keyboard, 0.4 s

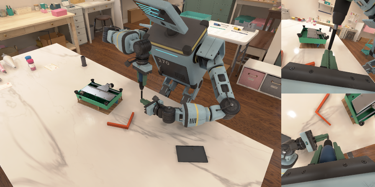R 10 582 878, 0 100 -1, -64 1 77, 34. L 17 715 869, -65 15 74, 75 0 66, 2. Base. Camera 827, 0 60 80, 100 -1 0

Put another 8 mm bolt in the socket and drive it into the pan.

R> r5 x34 L> x1
